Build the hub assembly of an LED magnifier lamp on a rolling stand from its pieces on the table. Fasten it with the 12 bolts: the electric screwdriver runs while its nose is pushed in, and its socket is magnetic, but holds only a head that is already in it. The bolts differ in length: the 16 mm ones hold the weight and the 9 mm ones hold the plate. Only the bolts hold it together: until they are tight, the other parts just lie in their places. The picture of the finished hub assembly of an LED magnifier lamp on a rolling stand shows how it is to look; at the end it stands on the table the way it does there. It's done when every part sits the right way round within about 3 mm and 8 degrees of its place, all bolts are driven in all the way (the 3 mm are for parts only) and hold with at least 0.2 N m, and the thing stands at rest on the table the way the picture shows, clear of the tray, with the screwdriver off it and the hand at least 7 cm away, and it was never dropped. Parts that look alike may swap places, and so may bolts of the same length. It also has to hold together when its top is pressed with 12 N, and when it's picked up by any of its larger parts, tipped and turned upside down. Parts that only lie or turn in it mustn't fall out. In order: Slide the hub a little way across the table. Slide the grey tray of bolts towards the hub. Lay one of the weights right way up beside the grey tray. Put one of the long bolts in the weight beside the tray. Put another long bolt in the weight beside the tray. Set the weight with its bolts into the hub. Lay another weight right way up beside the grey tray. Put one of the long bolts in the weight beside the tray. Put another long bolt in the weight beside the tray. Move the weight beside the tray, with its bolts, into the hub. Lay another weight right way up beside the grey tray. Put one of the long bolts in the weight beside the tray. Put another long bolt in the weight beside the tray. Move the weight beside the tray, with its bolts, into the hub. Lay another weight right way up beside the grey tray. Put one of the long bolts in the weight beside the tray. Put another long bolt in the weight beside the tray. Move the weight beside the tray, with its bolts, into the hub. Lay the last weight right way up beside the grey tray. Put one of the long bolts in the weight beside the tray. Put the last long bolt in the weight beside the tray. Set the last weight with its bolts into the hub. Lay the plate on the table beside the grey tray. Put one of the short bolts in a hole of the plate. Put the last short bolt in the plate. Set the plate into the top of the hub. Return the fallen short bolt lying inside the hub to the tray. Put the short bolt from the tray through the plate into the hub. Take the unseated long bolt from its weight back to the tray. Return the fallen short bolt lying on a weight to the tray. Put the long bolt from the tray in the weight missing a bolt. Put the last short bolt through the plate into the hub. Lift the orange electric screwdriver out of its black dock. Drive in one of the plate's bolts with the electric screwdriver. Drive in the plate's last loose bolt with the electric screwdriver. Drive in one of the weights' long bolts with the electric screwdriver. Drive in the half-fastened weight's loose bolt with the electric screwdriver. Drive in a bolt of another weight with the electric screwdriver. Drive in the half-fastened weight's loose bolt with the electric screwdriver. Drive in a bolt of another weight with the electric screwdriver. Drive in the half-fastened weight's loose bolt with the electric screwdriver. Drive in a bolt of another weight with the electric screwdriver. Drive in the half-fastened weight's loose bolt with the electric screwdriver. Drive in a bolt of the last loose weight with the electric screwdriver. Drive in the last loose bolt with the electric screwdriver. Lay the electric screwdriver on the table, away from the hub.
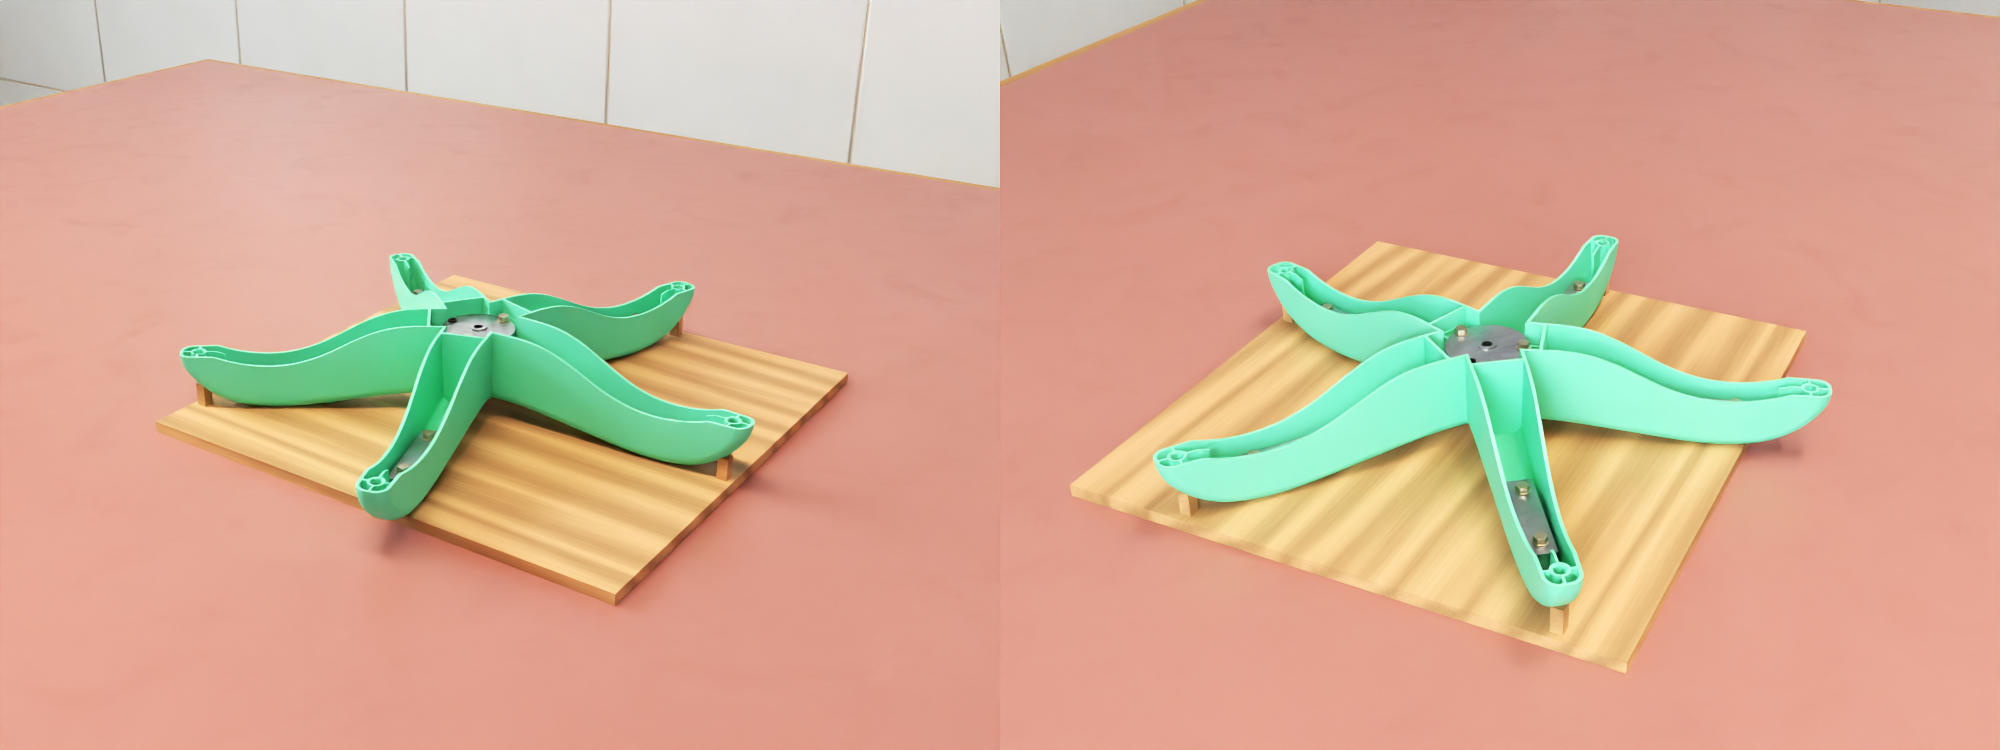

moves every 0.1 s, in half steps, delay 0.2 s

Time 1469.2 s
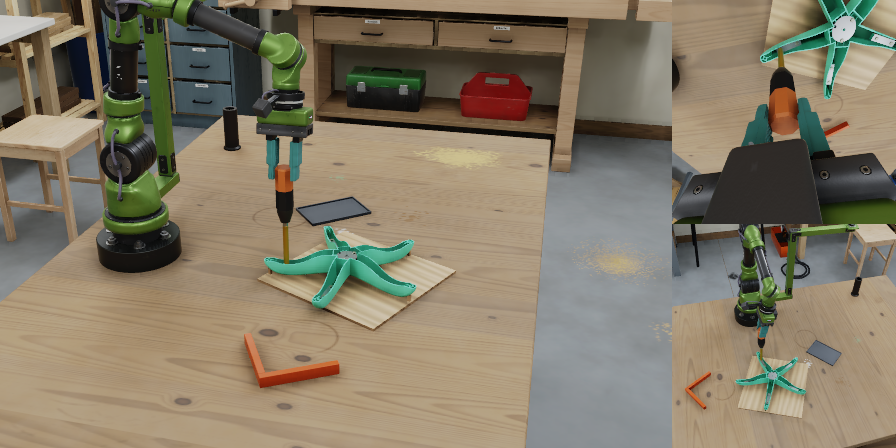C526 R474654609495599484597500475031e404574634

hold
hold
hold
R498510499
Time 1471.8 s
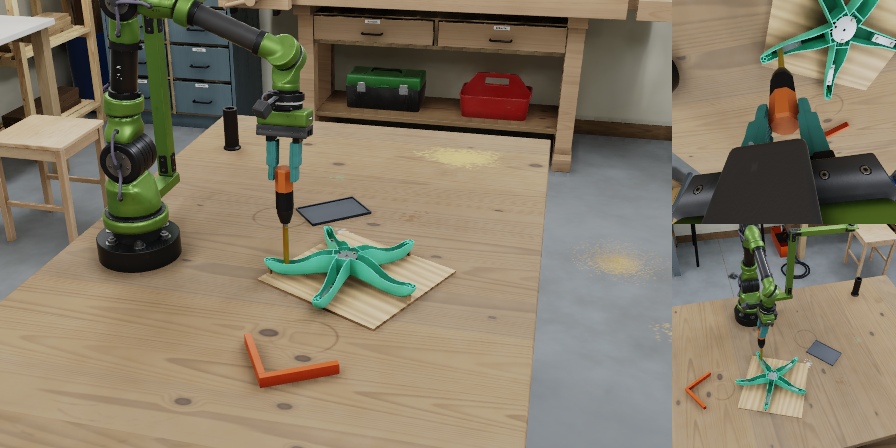C526 R474654609495599484597500475031e404574634

R508500498501500506500
R521500497501500513500
R533502498501500520500
R541504496502500526500
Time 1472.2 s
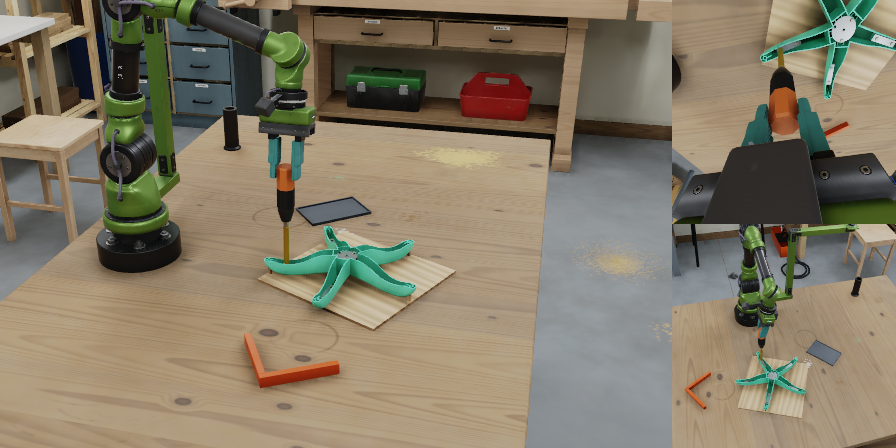C526 R476653609491598484597505476031e408575633

R544506496502500526500
R543508497502500526500
R543510497502500526500
R541512496502502526500
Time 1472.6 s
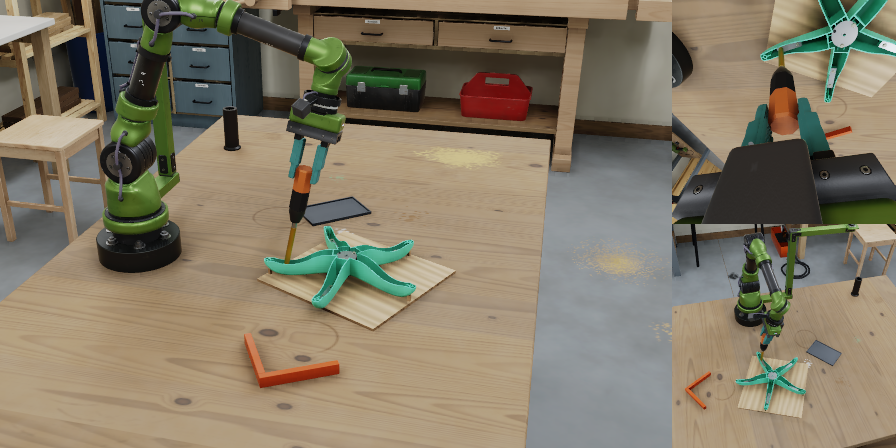C526 R484654608473595486594523476031e423579630

R538514497501502524500
R536514497502500523500
R524510497502500516500
R511504498
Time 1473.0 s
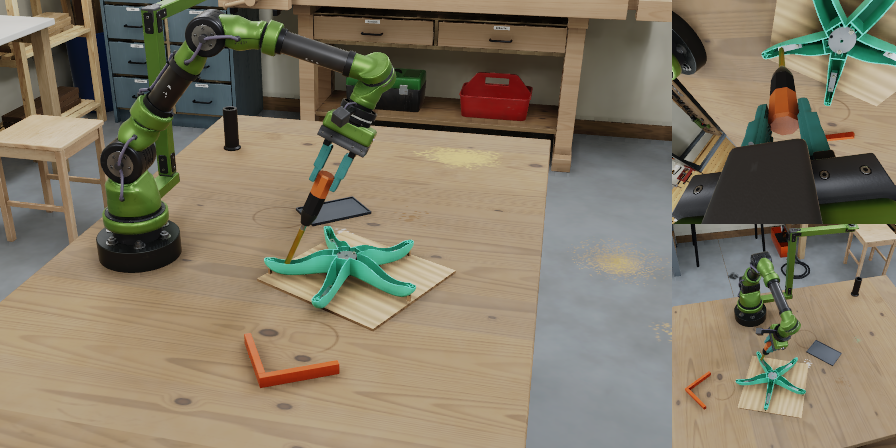C526 R493657608454588487588542476031e442589627

R506496499
R507490500
hold
hold
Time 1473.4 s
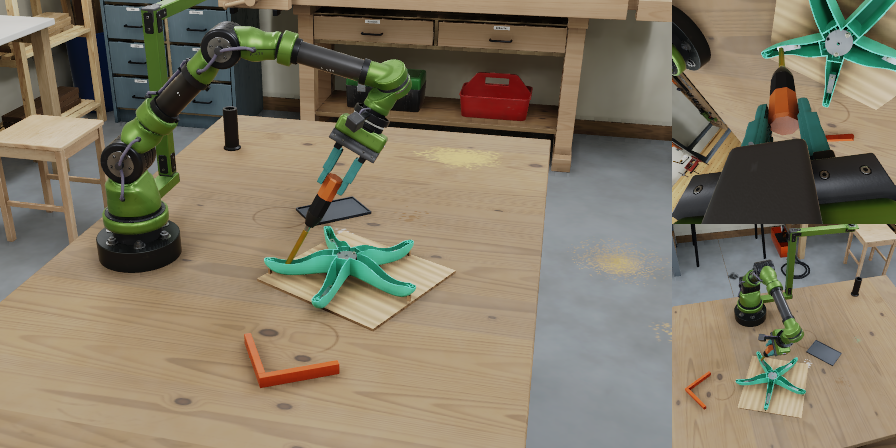C526 R496658607451586487586546476031e448595627

hold
hold
hold
hold
R500498500
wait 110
R500490500
R497470501
R487456508497500498500
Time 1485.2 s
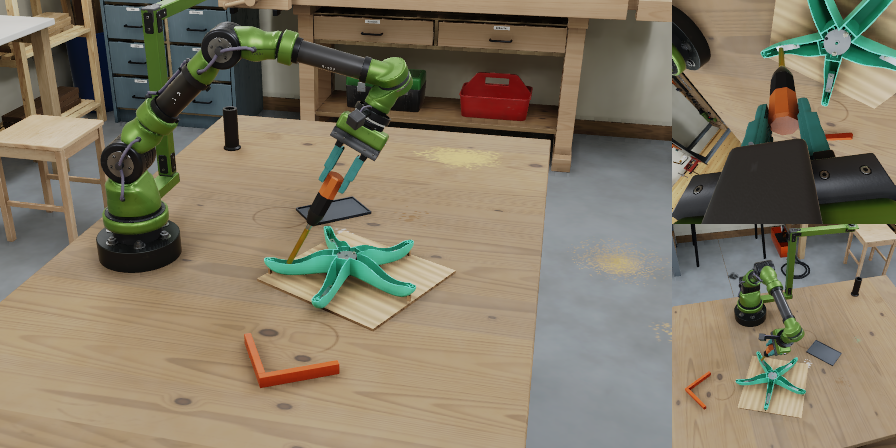C526 R496657608451586487586546476031e448595627

R461466527490502493500
R433484542485504490500
R422494551483504486500
R420498552481504485500
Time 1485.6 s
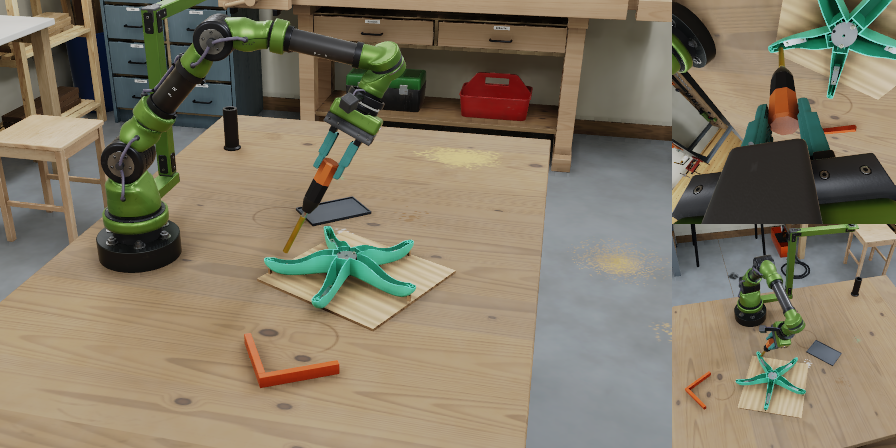C526 R492650610453587484587542474031e442590629

R420498552481504485500
R418498554481504485500
R418498554480504487500
R418500554482506488500
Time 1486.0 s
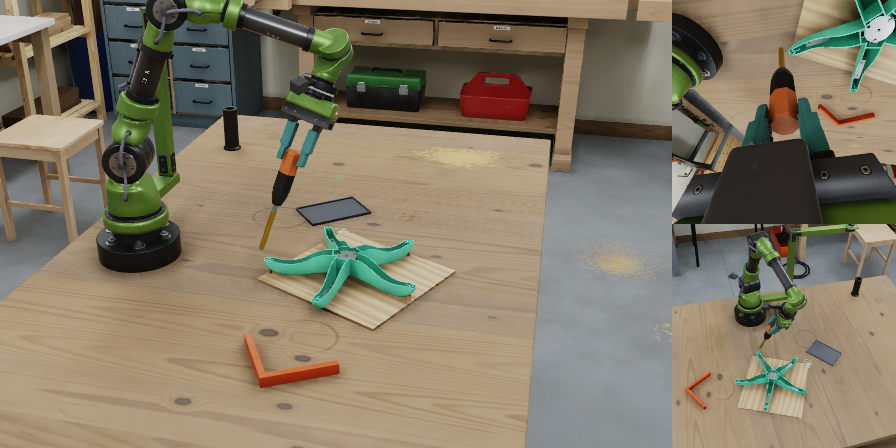C526 R474650621463589473590527466031e420578635

R420504552482506488500
R425512551479504488500
R436526549479504491500
R454536547478502497500
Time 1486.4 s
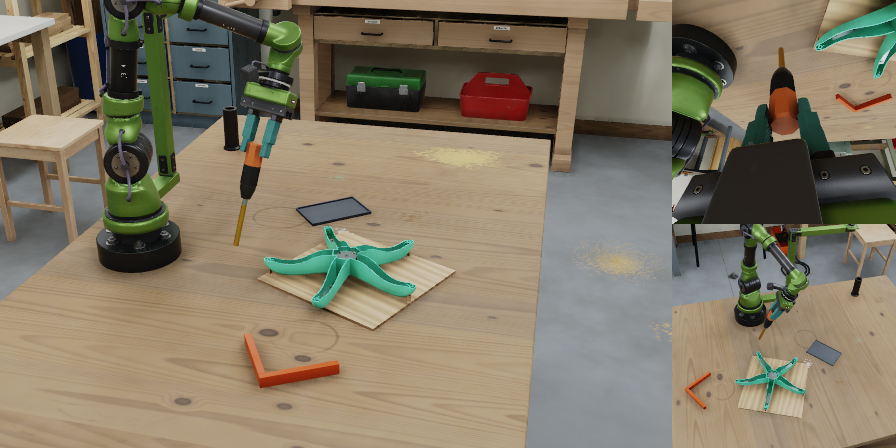C526 R456650632472588461591511460031e401574637

R479538542476502503500
R502536537477502509500
R513534535478500512500
R515534534475500512500
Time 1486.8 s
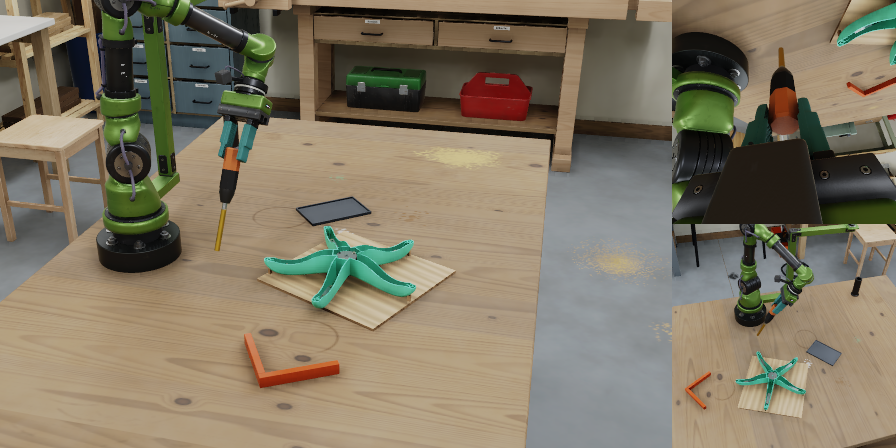C526 R446658642475581447591501458031e401574639

R517534533476500511500
R515534532479500510500
R512530525482500509500
R511524519484500509500
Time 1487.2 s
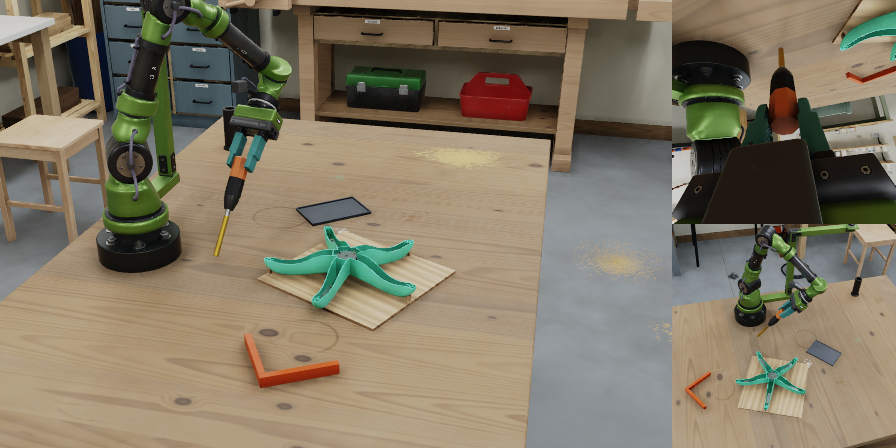C526 R449665650468568433590500457031e422579646

R509520516486500507500
R506520513488500507500
R504520512489500505500
R505518511489500505500
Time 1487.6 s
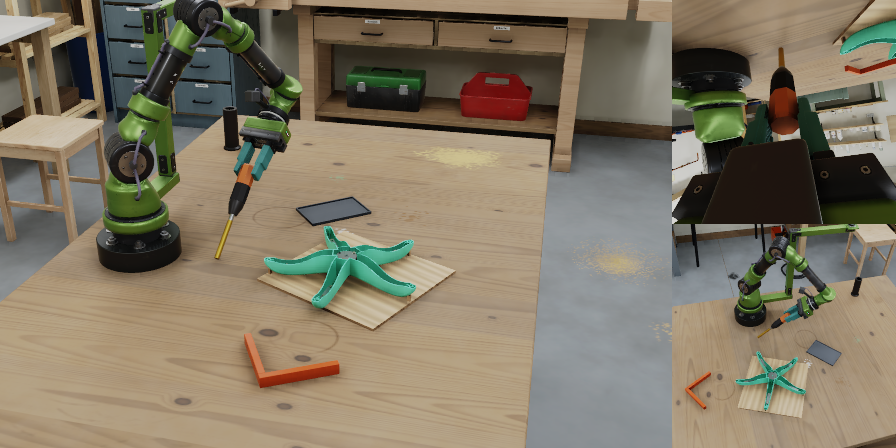C526 R452672655464555425590501457031e436588655

R505516511489500505500
R503514509491500503500
R502508504
R502502501499500502500
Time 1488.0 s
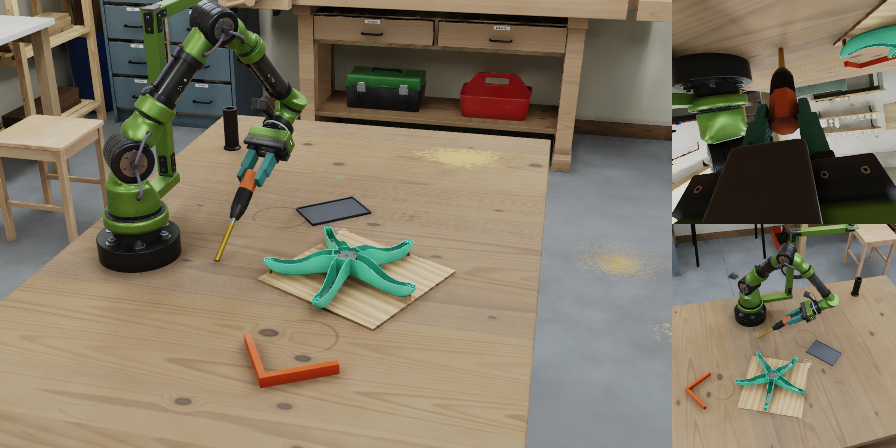C526 R453675657462549422590501457031e440592659

hold
R500500500
hold
R500500500500500500504
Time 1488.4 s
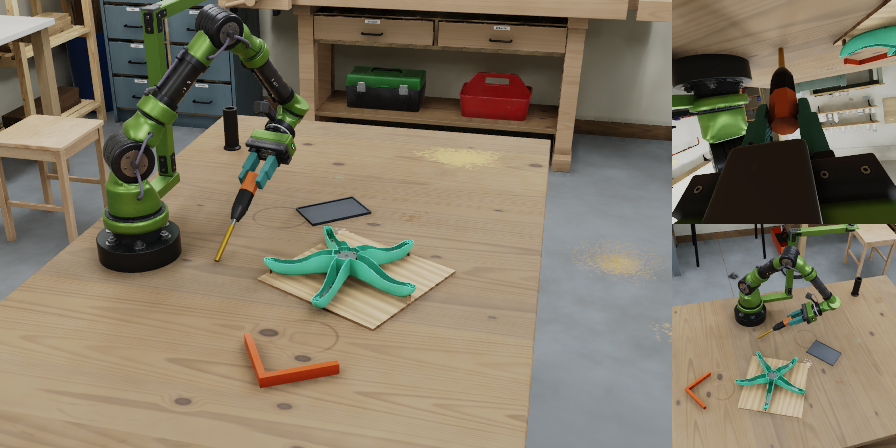C526 R453677657462547420590501457031e442594660

R502506504
R503514509
R506524516
R508530517
R508536517504500498500
R508538517
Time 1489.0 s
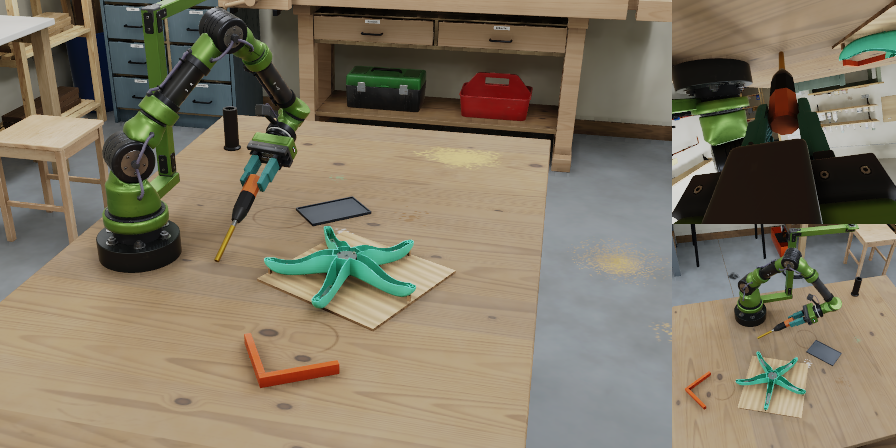C526 R454680660462545419591501458031e445598664

R508538517
R507540514
R507540512
R500496500500500500500
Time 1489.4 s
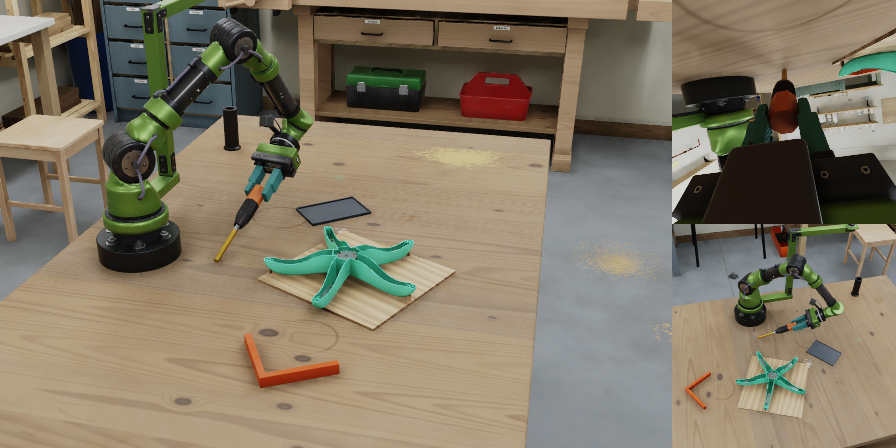C526 R455687663462546420591500458031e448603666

hold
hold
hold
hold
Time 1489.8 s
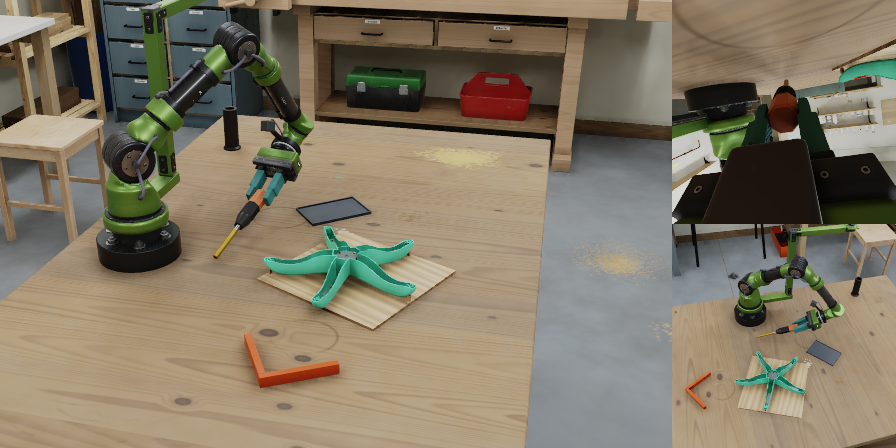C526 R456689664462547420591500458031e449604667

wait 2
R500500500
R500506500
R502514501
R504524505
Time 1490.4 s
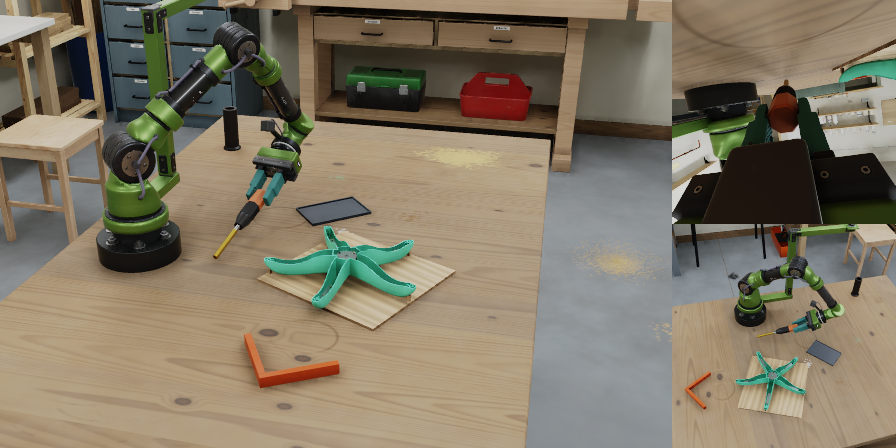C526 R456690664462547420591500458031e449604667

R504530508
R503532509
R503532507
R502526504
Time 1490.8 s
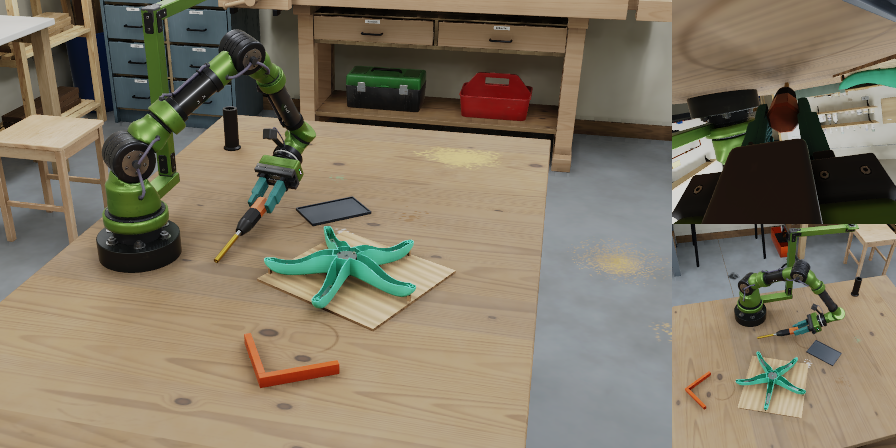C526 R457695665462545419590500457031e451609669

R502524501
R502520501
R502512501
R502510501
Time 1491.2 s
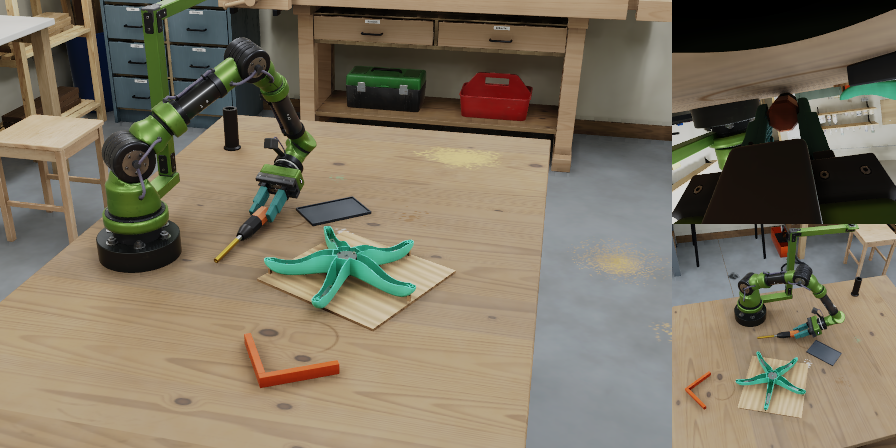C526 R457701666462545419591500458031e454613671

R502508501504500498500
hold
hold
hold
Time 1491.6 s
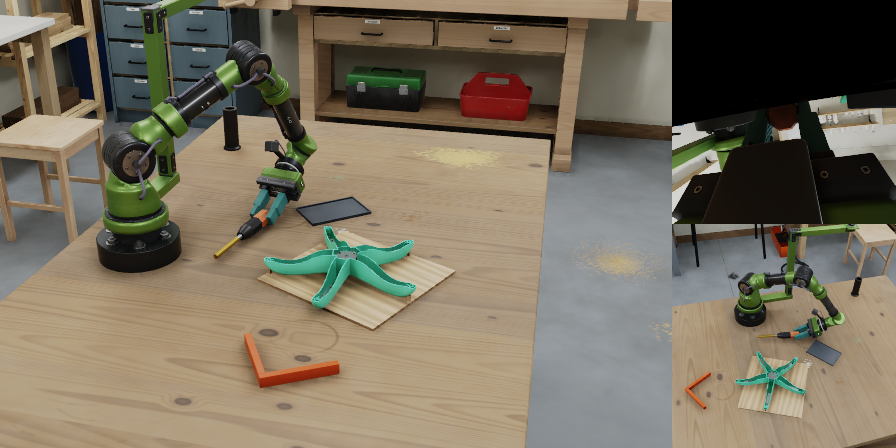C526 R457702666462545419590500457031e454615672

hold
Re484492516
hold
hold
hold
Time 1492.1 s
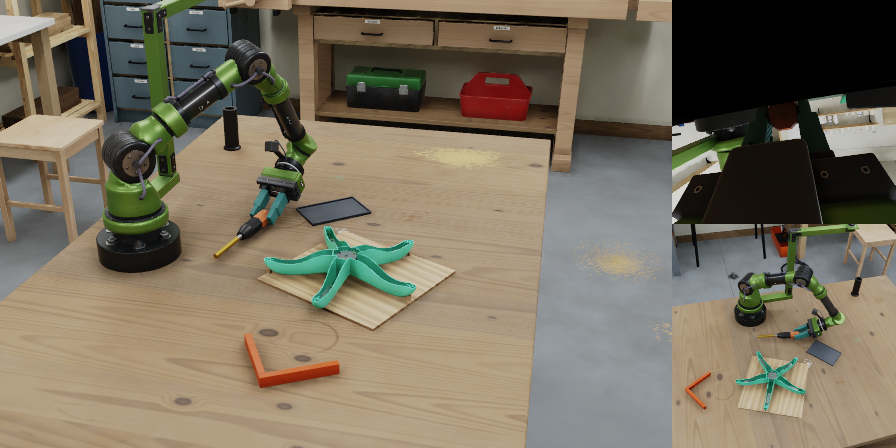C526 R457702666462545420590500457031e453614673

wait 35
R498502499503500499527
hold
hold
hold
hold
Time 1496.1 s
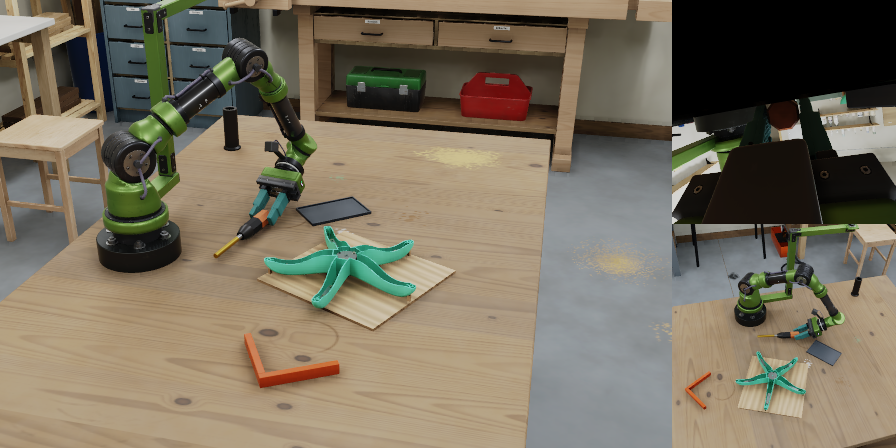C526 R457703666462546420590501457049e452614674

R502500501
R502492501
R500474500
R500456500
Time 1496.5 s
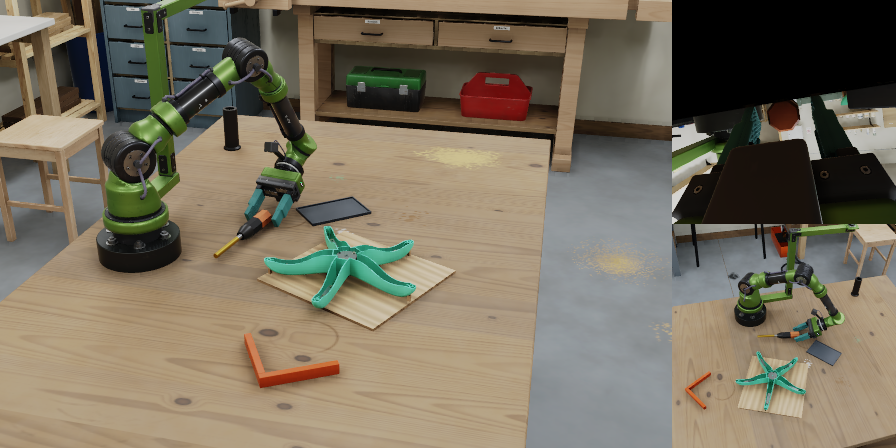C526 R457702666462546420590501457058e452613673

R500444500
R500438500
R500434500
R500434500
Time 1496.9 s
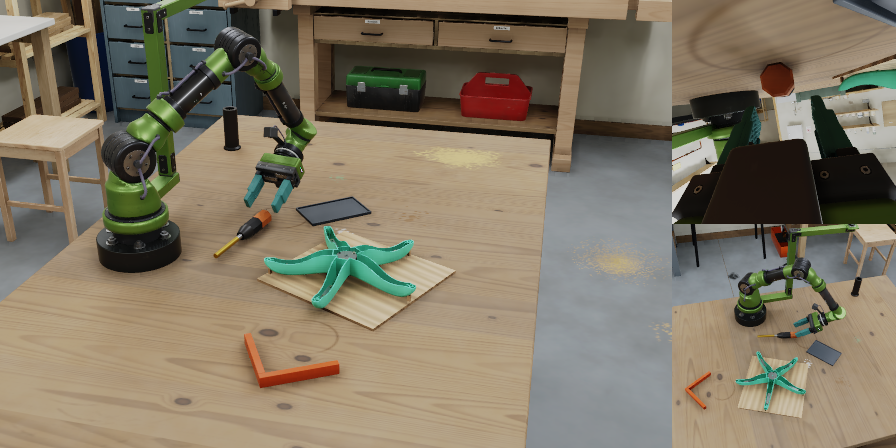C526 R457692666462547420590500457058e449608672

R500436500
R500440500
R498448499
R500464500
